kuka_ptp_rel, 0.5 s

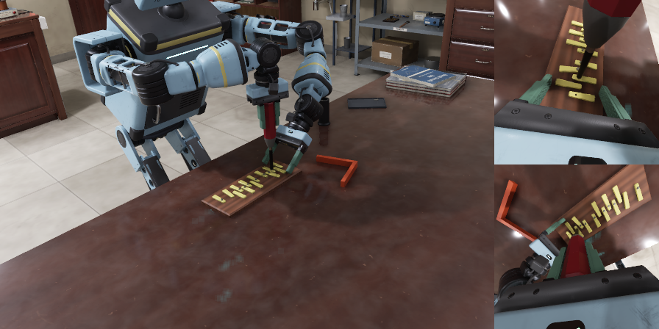R joints 120 11 -83 77 -90 97 -93, 550 -16 181, 0 0 -100, -35 -94 0, 33. L joints 117 27 -119 85 -31 27 -77, 546 12 27, 2 -76 -64, -100 -2 0, 90. Torso joints 372. Base. Camera 1437 -889 731, -66 58 -48, 69 72 -8

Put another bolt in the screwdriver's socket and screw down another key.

R: PTP_REL {A1 -0.36, A2 -0.12, A3 0.48, A4 -0.12, A5 -0.46, A6 0.32, A7 -0.05}
R: GRIP(0.2)
